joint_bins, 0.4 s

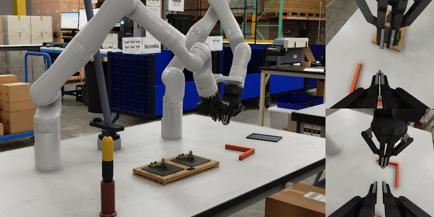R joints 40 42 -1 84 -50 47 -75, 411 209 936, -17 61 -77, 93 36 8, 11. L joints -62 32 -50 127 -18 34 102, 393 297 908, 15 -54 -83, -94 -33 5, 2. Camera 1469 -1156 1275, -69 70 -18, 71 71 1

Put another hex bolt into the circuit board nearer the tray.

134 137 130 126 112 122 117 33 127 133 120 129 129 124 138 0
